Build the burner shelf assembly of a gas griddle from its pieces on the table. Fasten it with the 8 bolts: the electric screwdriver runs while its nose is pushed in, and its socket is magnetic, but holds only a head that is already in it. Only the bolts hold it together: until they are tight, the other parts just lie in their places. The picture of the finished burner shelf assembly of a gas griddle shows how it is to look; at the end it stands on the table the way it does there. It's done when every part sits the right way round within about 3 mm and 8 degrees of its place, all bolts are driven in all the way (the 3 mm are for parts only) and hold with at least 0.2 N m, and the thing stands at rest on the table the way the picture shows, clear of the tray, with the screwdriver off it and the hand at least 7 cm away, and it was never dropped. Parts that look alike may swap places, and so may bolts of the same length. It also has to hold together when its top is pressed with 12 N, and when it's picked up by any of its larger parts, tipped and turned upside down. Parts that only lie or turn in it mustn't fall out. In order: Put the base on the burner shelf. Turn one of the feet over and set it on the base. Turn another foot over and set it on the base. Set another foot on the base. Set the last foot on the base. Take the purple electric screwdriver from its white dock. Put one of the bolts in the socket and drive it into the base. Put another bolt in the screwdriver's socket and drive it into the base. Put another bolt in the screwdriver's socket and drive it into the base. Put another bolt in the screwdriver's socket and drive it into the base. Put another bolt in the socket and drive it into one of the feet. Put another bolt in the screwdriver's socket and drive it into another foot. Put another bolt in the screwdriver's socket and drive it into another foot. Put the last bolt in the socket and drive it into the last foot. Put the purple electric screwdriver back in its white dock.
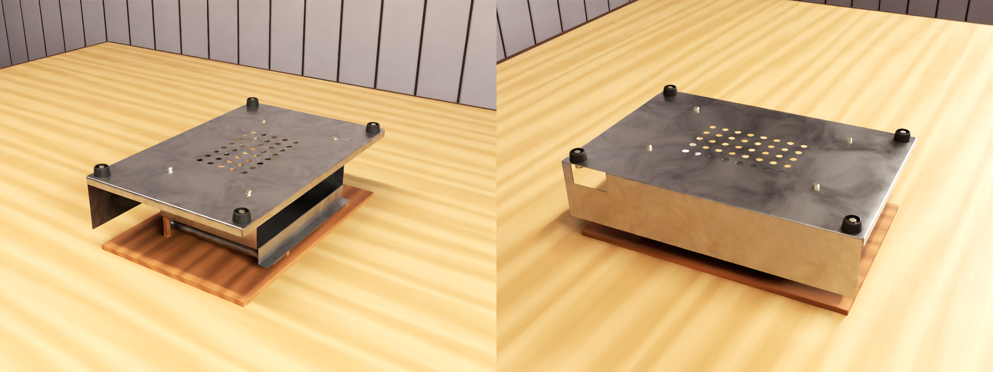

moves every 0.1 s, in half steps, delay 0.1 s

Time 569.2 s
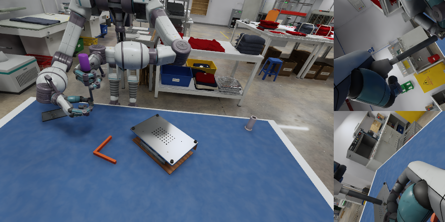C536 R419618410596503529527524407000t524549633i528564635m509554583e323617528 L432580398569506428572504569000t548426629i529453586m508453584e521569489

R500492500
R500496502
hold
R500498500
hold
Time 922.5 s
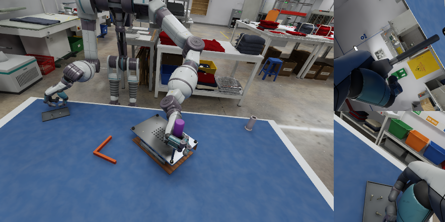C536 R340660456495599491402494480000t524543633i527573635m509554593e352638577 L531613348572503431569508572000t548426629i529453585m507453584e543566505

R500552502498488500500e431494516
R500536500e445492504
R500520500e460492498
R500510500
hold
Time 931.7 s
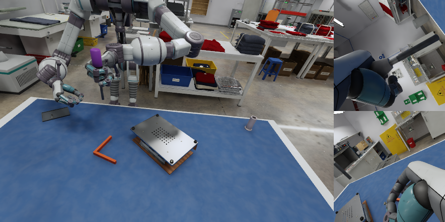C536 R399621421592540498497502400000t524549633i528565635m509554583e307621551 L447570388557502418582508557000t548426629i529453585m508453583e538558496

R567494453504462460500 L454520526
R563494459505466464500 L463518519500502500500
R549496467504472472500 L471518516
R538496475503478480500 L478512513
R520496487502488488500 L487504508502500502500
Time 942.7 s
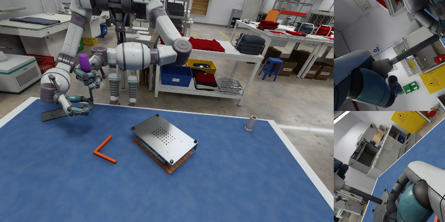C536 R419618410598503521520517404000t524550633i528564636m509554583e325620533 L432579397567503426574508567000t548426629i529453585m508453583e523568490

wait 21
Lm500490488
hold
hold
hold
Lm500490489
hold
hold
hold
hold
hold
hold
Rt501504498
hold
hold
hold
hold
hold
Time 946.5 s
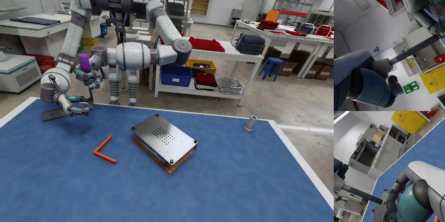C536 R419618410598503521520517404000t525550633i529564636m509554583e325620533 L432579397567503426574508567000t548426629i529453585m507453583e523568490

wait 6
R502496500
R502492500
hold
R500496500
R500496500
hold
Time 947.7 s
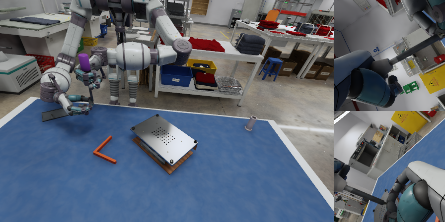C536 R419617410598503521520517404000t525550633i529564636m509554583e325620532 L432579397567503426574508567000t548426629i529453585m507453583e523568490

R500498500
hold
hold
R500498502 Lm501489490
hold
R498498502
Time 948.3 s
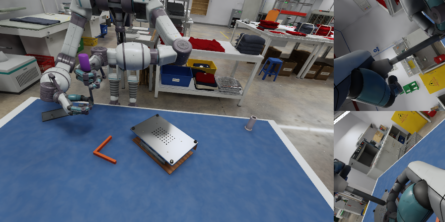C536 R419616410598503521520517404000t525550633i529564636m509554583e325620532 L432579397567503426574508567000t548426629i529453585m508453583e523568490

R498500500 Lm500490489
R498500498
R500498498
hold
R502498500
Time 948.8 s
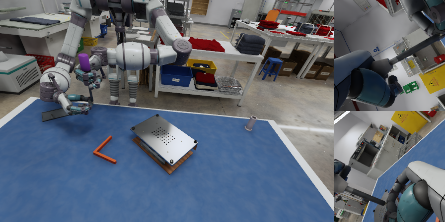C536 R419616409598503521520517404000t525550633i529564636m509554583e325620532 L432579397567503426574508567000t548426629i529453585m508453583e523568490

hold
R502500502
R499500504
hold
R498498502 Li501490486
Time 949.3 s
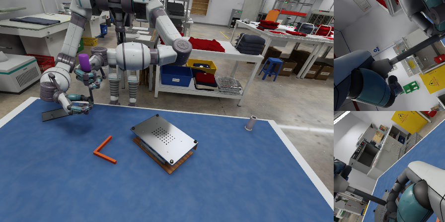C536 R419616410598503521520517404000t525550633i529564636m509554583e325620532 L432579397567502426574508567000t548426629i529453585m508453583e523568490

R500498500
hold
R500498498
hold
hold
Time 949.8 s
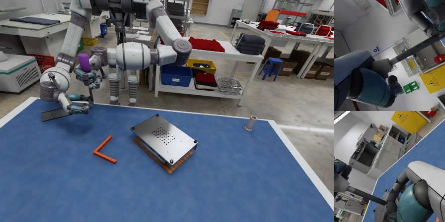C536 R419616410598503521520517404000t525550633i529564636m509554583e325620532 L432579397567502426574508567000t548426629i529453585m508453583e523568490

Lm500490489
R500500502
R500502502
Li502490486
hold
R500500500
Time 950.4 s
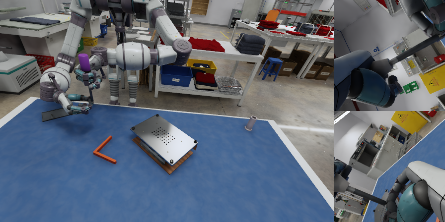C536 R419616410598503521520517404000t525550633i529564636m509554583e325620532 L432579397567502426574508567000t548426629i529453585m507453583e523568490

hold
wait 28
Lm501490488
hold
Ri500497498
hold
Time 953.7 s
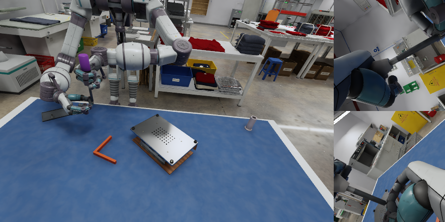C536 R419616410598503521520517404000t525550633i529564636m509554583e325620532 L432579397567502426574508567000t548426629i529453585m508453583e523568490

Lm500490489
hold
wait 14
Ri500497499
Rt501503499i500498499
Rt500501500i500499500
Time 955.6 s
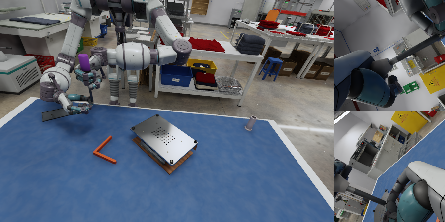C536 R419616410598503521520517404000t525550633i528564636m509554583e325620532 L432579397567502426574508567000t548426629i529453585m508453583e523568490

Rt500499500i500501500
hold
Rt500499500i500501500
R500500500t500498500i500502500
Rt500497500i500503500
Rt500494500i499508500m500500503
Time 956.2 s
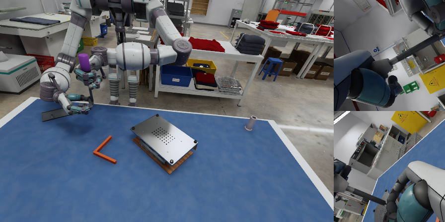C536 R419616410598503521520517404000t525549633i528566636m509554583e325620532 L432579397567502426574508567000t548426629i529453585m508453583e523568490

Rm500500506
Rt500498500m500500507
Rm499500506
Lm500489490
hold
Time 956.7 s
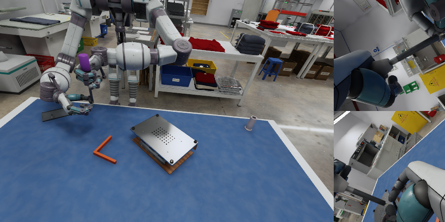C536 R419616410598503521520517404000t524543633i527574636m509554590e325620532 L432579397567503426574508567000t548426629i529453585m508453583e523568490

R500502500m500500501 L500490500
R500506500 L502482500m500490489
R500510502 L510472499
R497512504500500502500t500499500 L523470497
R489510506497502506500 L550466493500500502500
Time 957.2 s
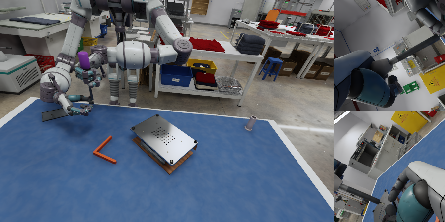C536 R419617410598503521520517404000t524544633i527574636m508554592e325620532 L433577397567502426574508567000t548426629i529453585m508453583e524567490

R478504511494504511500 L574468491e561468525
R465502519489508517500 L592482491
R454496524487510522500 L600500490502498502500
R441492532484512528500 L600516490e569480551
R430490536483514534500 L598526490
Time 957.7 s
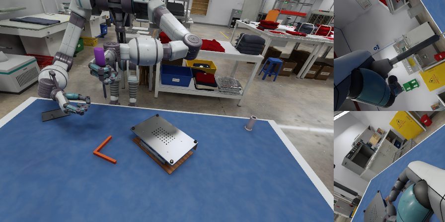C536 R412619413598516515513513402001t524543633i527574636m508554592e317620538 L452571395568503426573508567000t548426629i529453585m508453583e538561498

R426494538485514536500 L596532490500498500500
R428498536487514536500 L596536490e551486550
R432506535493514535500 L596534490502498502500
R432512535497516536500 L598534492502498502500
R434518535501516536500 L598534492e542484546
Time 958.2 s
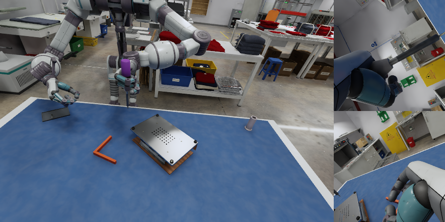C536 R393620421588547499497502400001t524543633i527574636m508554592e295614550 L478579392569502427572509569000t548426629i529453585m508453583e553557511

R434518535503516537500 L598534490502498500500
R433520533505516535500 L596532490
R433526533507516535500 L594536489502498502500e529484539
R437530531507516535500 L594534489500498502500
R439532530509516534500 L596534490
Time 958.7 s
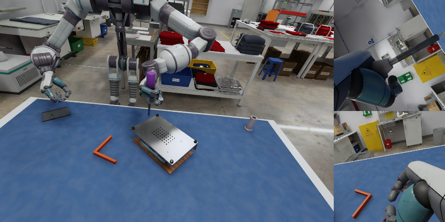C536 R374626429568572488482501402001t524543633i527574636m508554592e285610560 L503589390570502429571508570000t548426629i529453585m508453583e563554523

R441536532511516534500 L598538492502498502500
R441536530511516534500 L596534490502498502500e520486527
R439538530511514534500 L595530488502498500500
R439542530512514532500 L595532488502498500500
R441544528513516532500 L594534489502498502500
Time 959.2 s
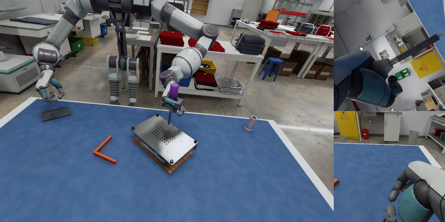C536 R357635437542590486467500405001t524543633i527574636m508554592e281608566 L528598387571502430570509571000t548426629i529453585m508453583e568552531

R443544528516516531500 L592534491502498502500
R446546526516514531500 L586534494e506494511
R446548524516514529500 L578532495
R448546523514514526500 L563528495
R454542522513512524500 L551524495m500490488
